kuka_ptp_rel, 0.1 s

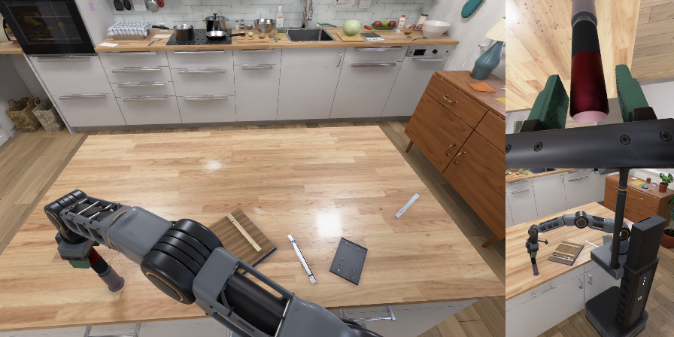R joints -59 64 44 9 59 146, 385 585 210, 0 26 -97, -100 1 0, 54. Torso joints 555. Base. Camera 23 161 829, 73 -5 -68, -7 -100 0

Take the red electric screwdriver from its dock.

PTP_REL {A1 -0.05, A2 0.36, A3 -0.13, A4 0.01, A5 -0.24, A6 0.01}
